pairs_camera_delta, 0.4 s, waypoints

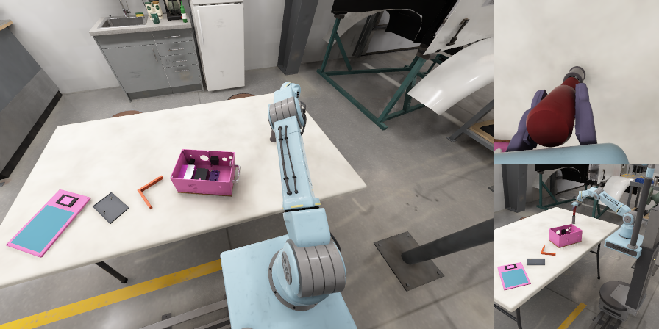R 184 -280 1021, -6 24 97, 99 -11 9, 34. Base. Camera 1565, 0 -63 -78

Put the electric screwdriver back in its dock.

position x=-2 y=+4 z=+4 rotation rx=+0.0 ry=-0.1 rz=+0.1 grip=-10 | base forward=+0 left=+0 turn_left=+0.0
